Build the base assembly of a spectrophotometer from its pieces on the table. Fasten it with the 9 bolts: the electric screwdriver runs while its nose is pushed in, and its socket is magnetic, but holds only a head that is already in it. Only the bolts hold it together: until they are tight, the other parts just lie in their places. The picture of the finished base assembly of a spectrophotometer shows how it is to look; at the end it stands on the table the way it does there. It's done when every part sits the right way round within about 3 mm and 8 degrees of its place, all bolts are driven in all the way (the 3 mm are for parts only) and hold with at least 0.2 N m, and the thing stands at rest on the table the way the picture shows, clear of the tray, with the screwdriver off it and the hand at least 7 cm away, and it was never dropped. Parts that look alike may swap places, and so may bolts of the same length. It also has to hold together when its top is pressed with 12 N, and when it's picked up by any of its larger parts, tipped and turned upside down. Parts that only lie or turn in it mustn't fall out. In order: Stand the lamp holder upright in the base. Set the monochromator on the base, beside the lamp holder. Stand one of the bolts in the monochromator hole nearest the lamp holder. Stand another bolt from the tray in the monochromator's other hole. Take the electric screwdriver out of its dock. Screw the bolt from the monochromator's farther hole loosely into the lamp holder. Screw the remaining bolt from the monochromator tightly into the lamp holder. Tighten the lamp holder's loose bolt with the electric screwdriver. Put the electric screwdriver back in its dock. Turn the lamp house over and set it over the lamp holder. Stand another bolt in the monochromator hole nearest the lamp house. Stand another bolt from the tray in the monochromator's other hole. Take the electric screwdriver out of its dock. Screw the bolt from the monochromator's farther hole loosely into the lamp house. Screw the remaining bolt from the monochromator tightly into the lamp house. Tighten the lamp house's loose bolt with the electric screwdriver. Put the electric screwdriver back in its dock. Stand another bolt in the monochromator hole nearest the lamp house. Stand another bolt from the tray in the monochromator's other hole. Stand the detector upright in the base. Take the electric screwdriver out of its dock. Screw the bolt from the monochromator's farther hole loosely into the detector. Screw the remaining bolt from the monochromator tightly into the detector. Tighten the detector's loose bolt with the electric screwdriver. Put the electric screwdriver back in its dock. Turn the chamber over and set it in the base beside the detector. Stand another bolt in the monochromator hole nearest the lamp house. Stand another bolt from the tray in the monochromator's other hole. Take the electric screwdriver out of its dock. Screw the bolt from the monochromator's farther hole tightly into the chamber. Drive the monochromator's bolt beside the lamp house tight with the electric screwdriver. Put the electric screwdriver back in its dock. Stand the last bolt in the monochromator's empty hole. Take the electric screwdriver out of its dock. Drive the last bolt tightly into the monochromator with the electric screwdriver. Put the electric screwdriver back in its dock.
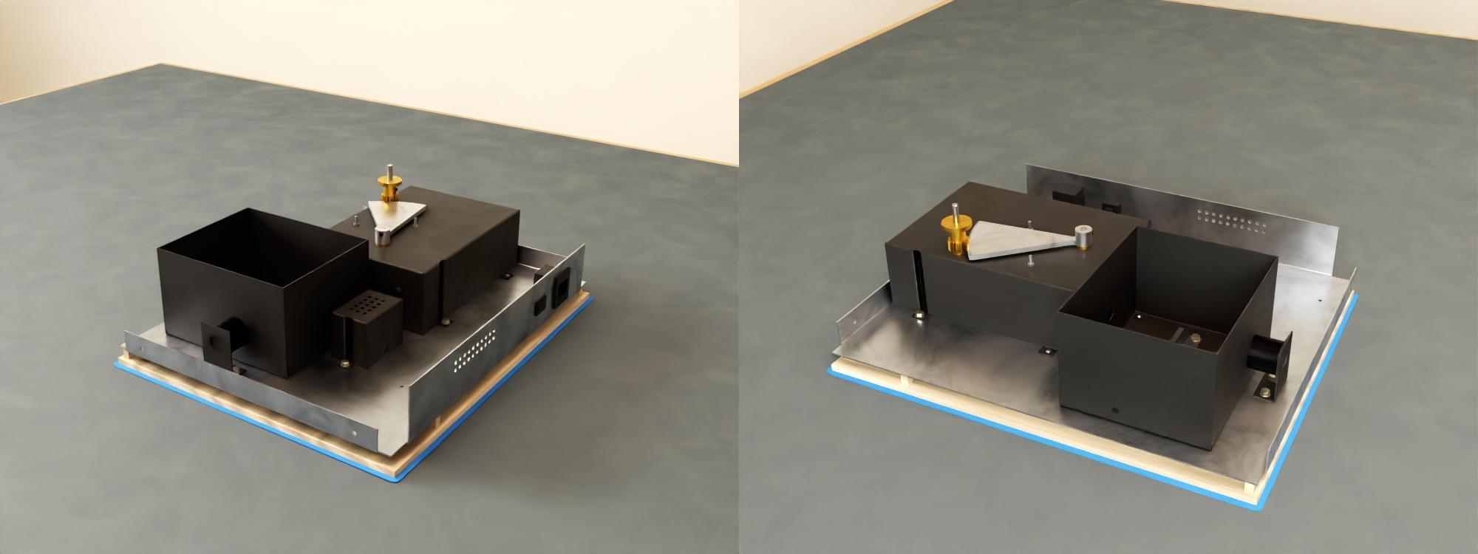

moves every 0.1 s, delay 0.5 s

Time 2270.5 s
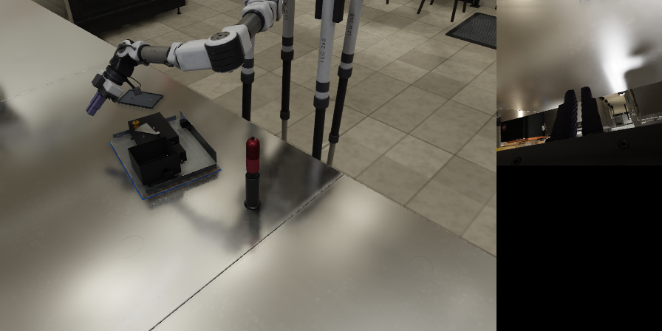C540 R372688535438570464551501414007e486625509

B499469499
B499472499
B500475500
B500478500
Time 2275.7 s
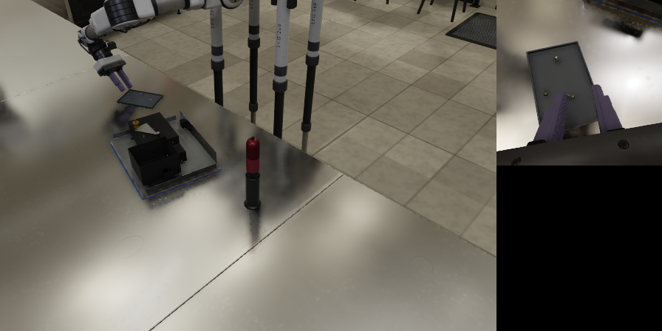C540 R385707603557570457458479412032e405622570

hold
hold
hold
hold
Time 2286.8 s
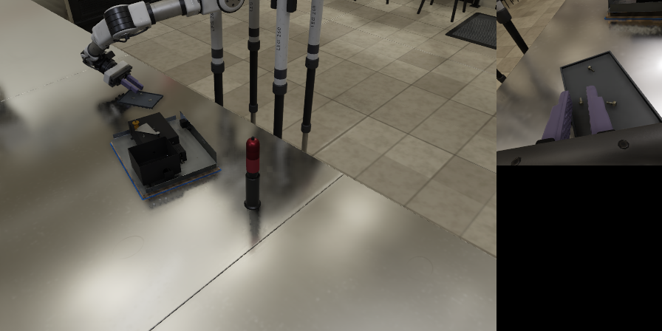C540 R395713612582543462457501410013e399635582

hold
hold
hold
hold
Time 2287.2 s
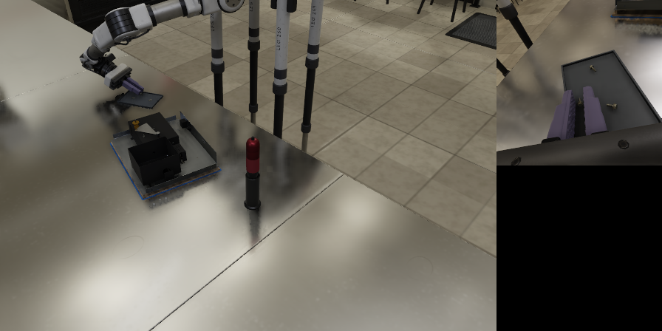C540 R396714611584543465462501408012e400636581

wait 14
R500501500
R500503500
R500506500
R500506500
R500504500
R500500500
hold
hold
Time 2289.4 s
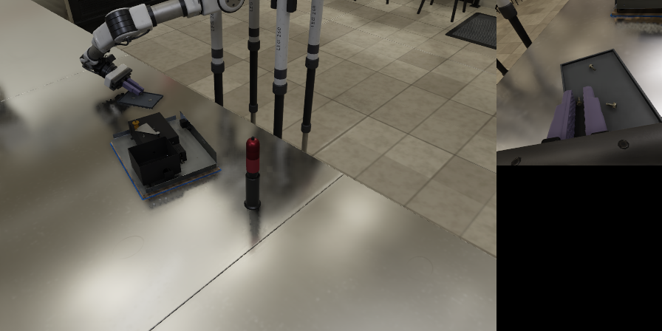C540 R396715611584543465461501408012e400636581

hold
hold
hold
hold
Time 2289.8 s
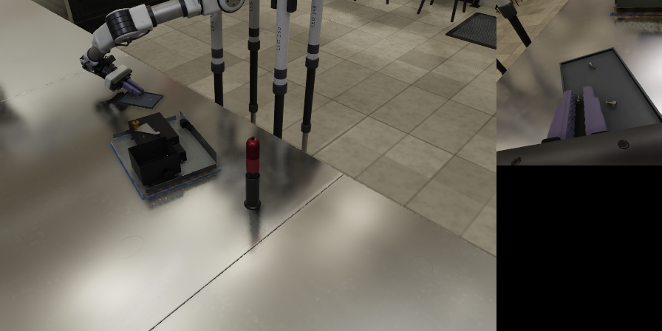C540 R396715611584542465461501408012e400637582

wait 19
R500500500500500500488
hold
hold
hold
hold
hold
hold
hold
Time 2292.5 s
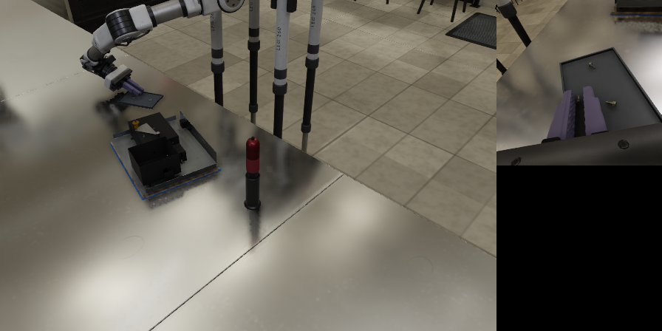C540 R396715611584543465461501408009e400637581

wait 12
R500499500
R500495500
R500490500e500490500
R500490500
hold
hold
hold
R500499500
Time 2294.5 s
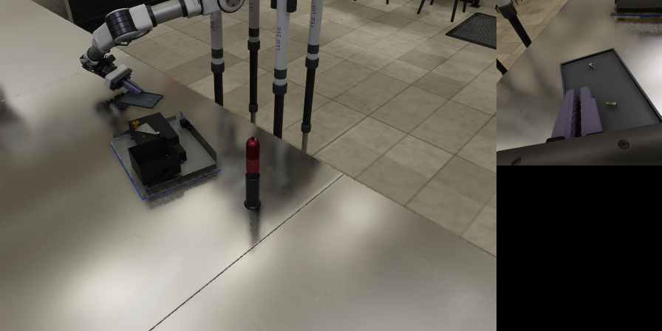C540 R396715611583543465461501408006e400636581

hold
hold
hold
hold
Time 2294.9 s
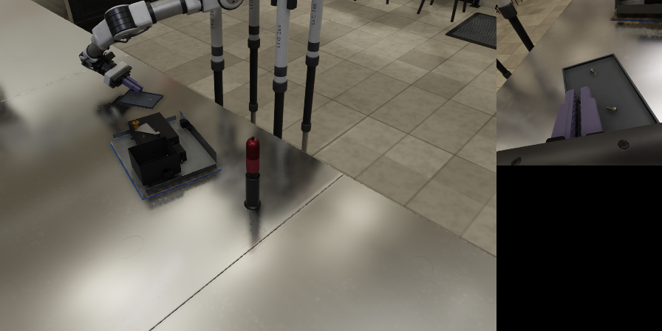C540 R396712611584543465461501408006e400634581

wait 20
R502498496500500502500
R504495492500499505500
R509491484499497511500
R514488476499496517500
R517487470499494520500
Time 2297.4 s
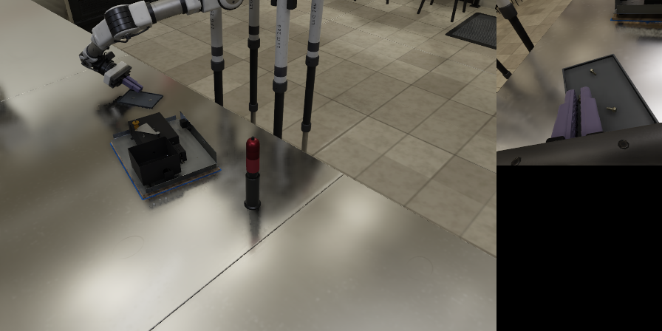C540 R396712611584543465461501408006e400634581

R518487467499493521500
R519488464499492521500
R521488463499492521500e549458459
R521489463499491520500
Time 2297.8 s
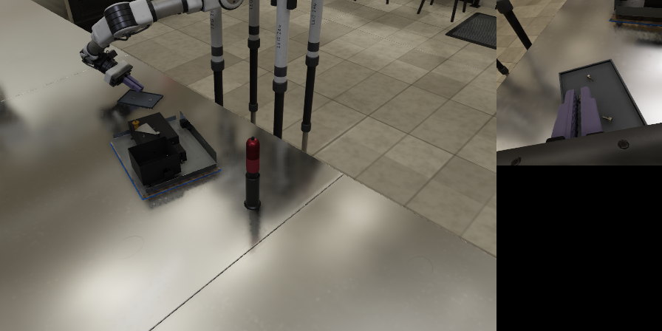C540 R398710607580550466463496407006e403628574

R521489463499491518500e560471465
R521489463500490517500e568484465
R522489463500490516500e574490469
R523488463499490515500e578495476
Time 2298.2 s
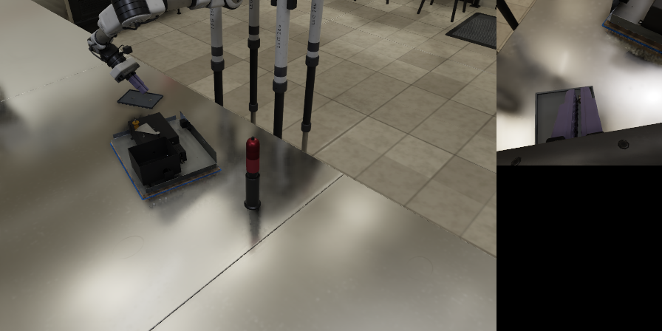C540 R406704593564572472476484404006e419611554

R523488463499489514500
R522490463500489514500e578494492
R522492464501489514500e581505496
R521496464501489514500
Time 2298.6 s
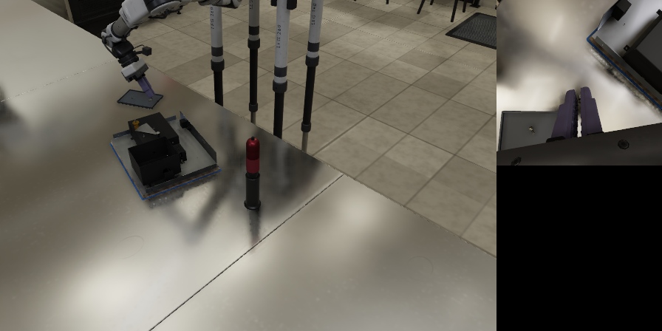C540 R416699577544587479495479402006e445598538

R521500463501489514500
R520502464502489514500
R520504464503489514500e564511520
R520511465503489514500
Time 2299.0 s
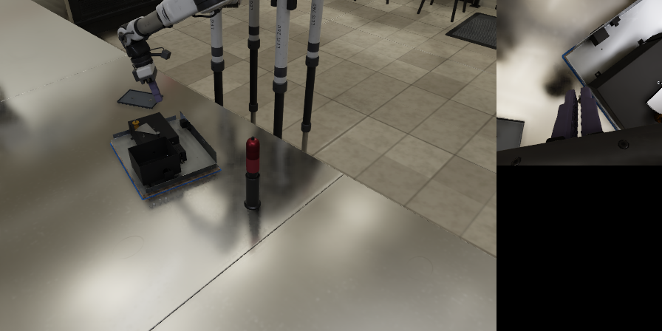C540 R426694561526595483515479403006e480595532

R518519468503490514500e546517520
R514524475503492511500
R510527482502494508500
R506523489501496505500
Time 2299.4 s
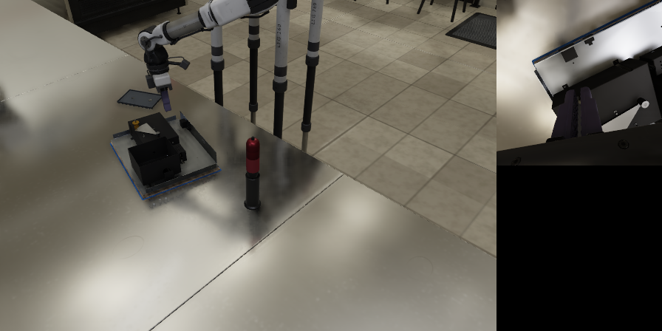C540 R435694545507599489535487407006e511597536

R503516496
R501508499
R500502500500500500500
R500500500
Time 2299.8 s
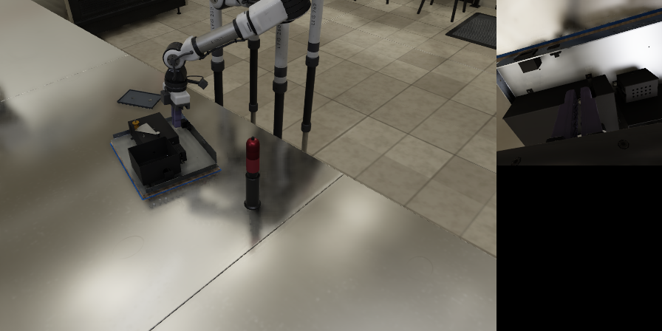C540 R443701532489599493550500413006e531605544

hold
hold
hold
hold
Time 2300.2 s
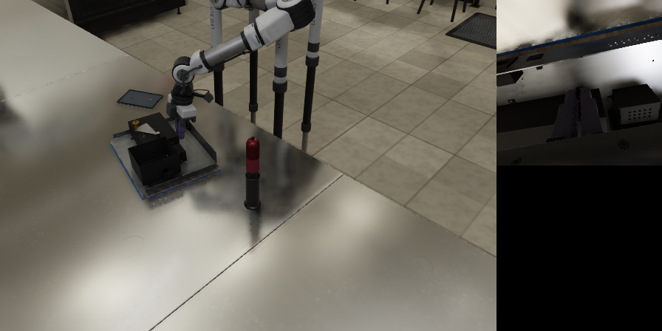C540 R445708529485599494553503415006e534610545

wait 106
R500501500
R500502500498500500500
R500505500496500500500
R500507500495500500500
R499507500495500500500
R499505500496500499500
R500503500497500499500
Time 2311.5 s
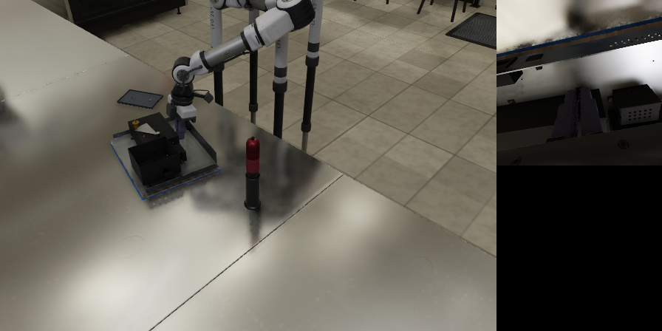C540 R445709528485599494553503415006e534610545

hold
hold
hold
hold
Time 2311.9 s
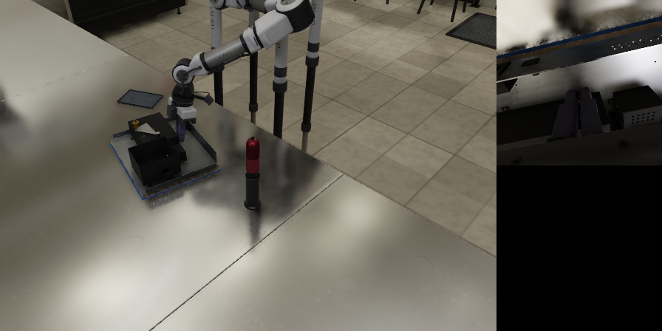C540 R444711528485598487553496415006e533612545

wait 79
R499500500
hold
hold
hold
hold
hold
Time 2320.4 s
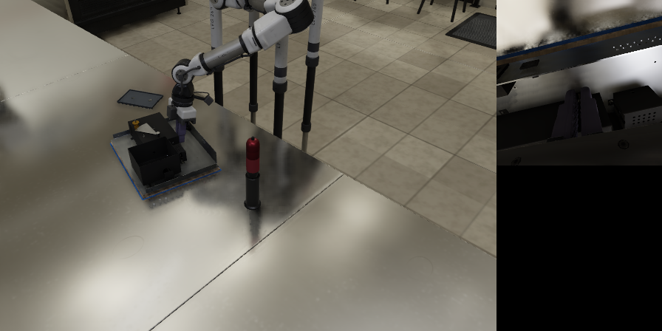C540 R444712528486598485553495415006e533612544

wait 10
R500501500
R500503500
R500505500
R500505500
R500503500
hold
hold
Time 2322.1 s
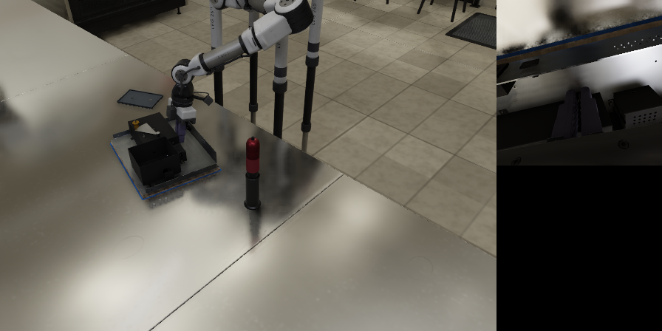C540 R444712528486598485553495415006e532613544

hold
hold
hold
hold
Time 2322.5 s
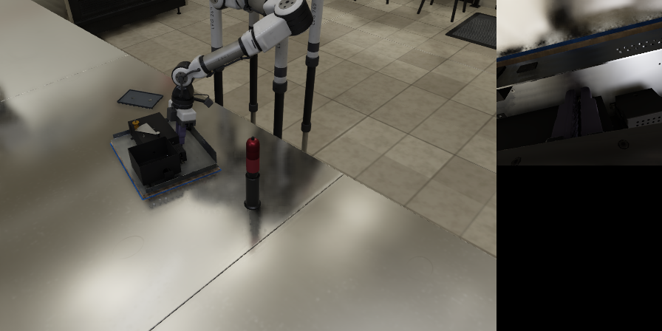C540 R444714528486598485553494415006e532614544

hold
hold
hold
hold
hold
hold
hold
R500500500500500500514
R500500500500500500506
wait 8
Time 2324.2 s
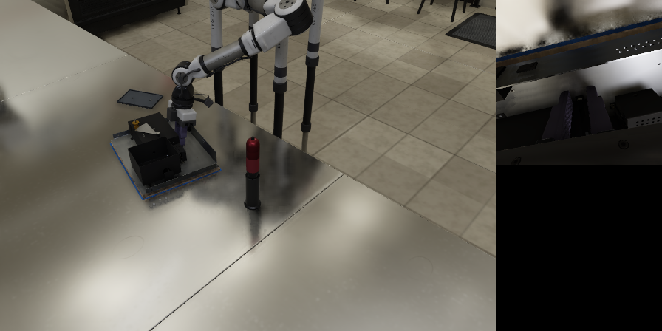C540 R444714528486598485553495415020e532614544

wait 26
R500497500
R500493500
R500491500
R500494500
R500498500
hold
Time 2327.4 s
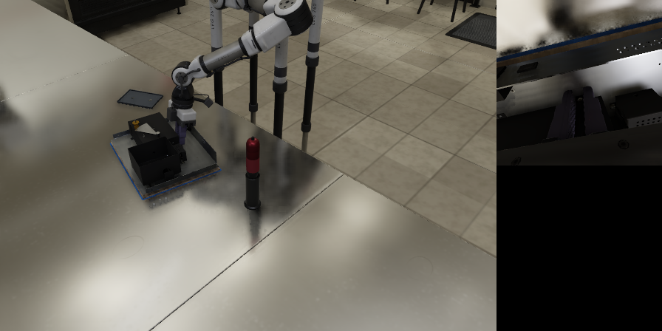C540 R444714528486598485553495415012e532614544

hold
hold
hold
hold
